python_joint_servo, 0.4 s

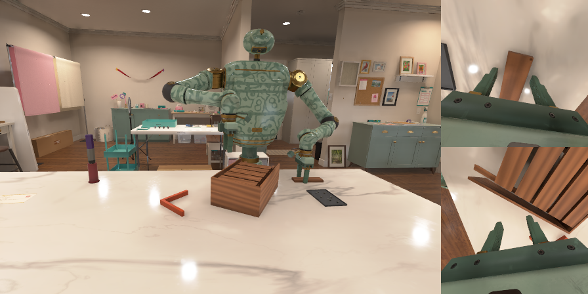R joints 73 48 -86 115 104 -104 0, 400 -199 187, 0 0 -100, 98 17 0, 48. L joints 26 39 -58 106 70 -101 -6, 338 198 15, -1 -1 -100, -100 4 1, 66. Torso joints 390. Base. Camera 1358 -336 417, -97 11 -23, 10 99 2
right.servo_j([1.273, 0.833, -1.493, 2.013, 1.820, -1.809, 0.002])
right.gripper.move(0.048)
left.servo_j([0.456, 0.681, -1.021, 1.846, 1.219, -1.771, -0.110])
left.gripper.move(0.066)
torso.move(0.390)
base.move(0.000, 0.000, 0.000)

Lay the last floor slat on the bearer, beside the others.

left.servo_j([0.458, 0.684, -1.020, 1.855, 1.229, -1.780, -0.103])
left.gripper.move(0.033)
base.move(0.000, 0.000, 0.001)
